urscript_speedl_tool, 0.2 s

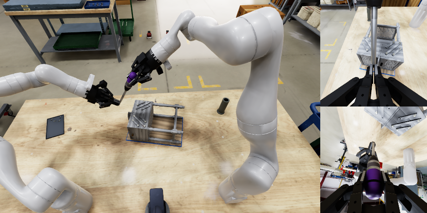R -120 469 547, -74 65 -19, 38 16 -91, 33. L -229 620 539, 78 62 6, 7 0 -100, 2. Camera 821, 0 77 63, 100 0 0

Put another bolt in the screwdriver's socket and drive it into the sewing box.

speedl(in_tool([0.000, 0.000, 0.000, 0.00, 0.00, 0.00]), a=5) # right
rq_move(190) # right
speedl(in_tool([0.000, 0.000, 0.000, 0.00, 0.00, 0.00]), a=5) # left
rq_move(205) # left
